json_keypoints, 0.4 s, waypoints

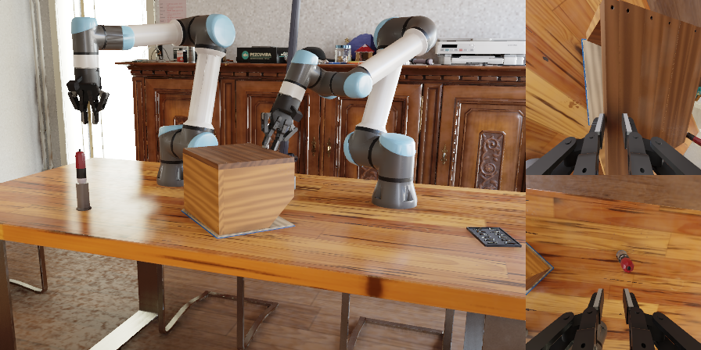R 479 -482 302, 0 0 -100, 11 -99 0, 27. L 320 65 228, 31 -29 -91, 67 -61 42, 24. Camera 1868 602 491, -92 -33 -22, -34 94 0
{"right": {"points": [479.1, -482.0, 422.0, 476.7, -458.3, 302.0, 482.1, -505.3, 302.0]}, "left": {"points": [283.3, 99.8, 337.1, 334.9, 51.6, 237.5, 305.5, 78.7, 218.9]}}

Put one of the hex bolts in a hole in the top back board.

{"right": {"points": [479.3, -482.4, 422.3, 476.9, -458.5, 302.4, 482.3, -505.5, 302.2]}, "left": {"points": [234.2, 120.9, 446.3, 288.7, 70.1, 348.6, 253.6, 102.4, 326.4]}}
